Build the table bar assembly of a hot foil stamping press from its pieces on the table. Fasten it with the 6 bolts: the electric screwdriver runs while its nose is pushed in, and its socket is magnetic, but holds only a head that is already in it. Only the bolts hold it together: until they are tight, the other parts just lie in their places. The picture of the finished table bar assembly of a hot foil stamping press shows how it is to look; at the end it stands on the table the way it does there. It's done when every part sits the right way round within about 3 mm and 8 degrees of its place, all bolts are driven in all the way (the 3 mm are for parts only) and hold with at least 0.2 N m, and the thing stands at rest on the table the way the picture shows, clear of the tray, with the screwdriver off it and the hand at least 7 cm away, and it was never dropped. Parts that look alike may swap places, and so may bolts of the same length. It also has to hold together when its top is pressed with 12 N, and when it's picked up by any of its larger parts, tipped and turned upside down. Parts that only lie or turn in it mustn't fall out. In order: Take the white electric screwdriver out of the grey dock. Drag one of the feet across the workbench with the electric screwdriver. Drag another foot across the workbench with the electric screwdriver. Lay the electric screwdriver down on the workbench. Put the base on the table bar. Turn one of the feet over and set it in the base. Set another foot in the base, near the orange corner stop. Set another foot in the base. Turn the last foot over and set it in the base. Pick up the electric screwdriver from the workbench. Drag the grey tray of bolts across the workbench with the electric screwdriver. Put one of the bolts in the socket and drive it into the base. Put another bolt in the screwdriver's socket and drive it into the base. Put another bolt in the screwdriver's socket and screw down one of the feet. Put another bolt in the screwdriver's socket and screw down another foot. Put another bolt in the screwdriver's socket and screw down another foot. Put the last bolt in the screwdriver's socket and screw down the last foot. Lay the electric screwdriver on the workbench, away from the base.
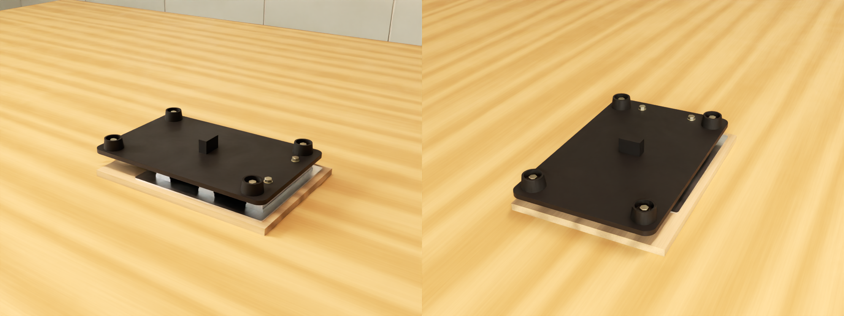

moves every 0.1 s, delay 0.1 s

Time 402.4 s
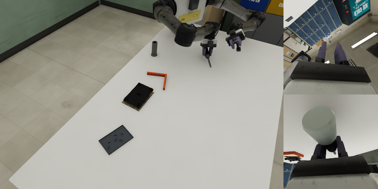C548 R617691525497594467600500490031e561631484 L639650488471497404572433480027e714664585

R484462484510521498500 L500491500
R477472473510522498500 L499496499
R472481466510521497500e441496494
R469484465510520496500
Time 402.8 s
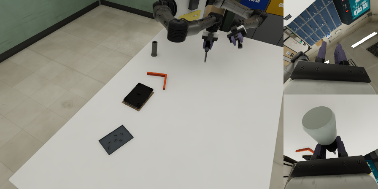C548 R609680517493598481593500464031e541627482 L639648488471497404572433480027e714662585

R468484467509519496500
R470483466508519495500
R471483464508520494500
R470484464508520494500
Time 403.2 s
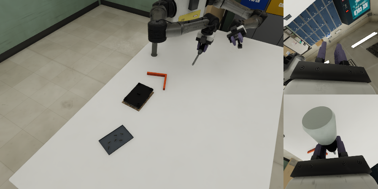C548 R596673503497600496579500439031e515629484 L639648488471497404572433480027e714662585

R468486464507519494500e450503514
R467488464507519494500
R468488464507520493500
R470488463506520492500
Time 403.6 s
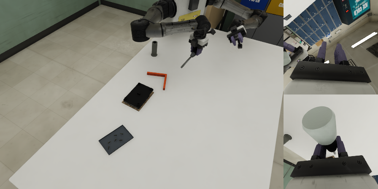C548 R582667487507600507558502418031e496631490 L639648488471497404572433480027e714662585

R471489462505519492500
R470492461504519491500e470504517
R469494461504520491500
R469495462503520491500
